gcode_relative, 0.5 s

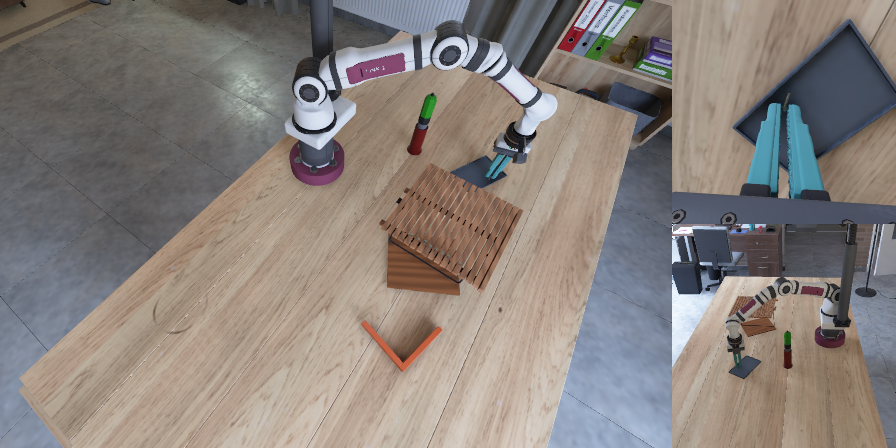R 469 264 22, 0 0 -100, -97 -26 0, 6. Camera 410 -489 725, -28 41 -87, 82 57 0

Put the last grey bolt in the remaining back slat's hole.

G91 G1 X-27.6 Y-29.9 Z0.9 A0.1 B0.2 C25.4 S0.2
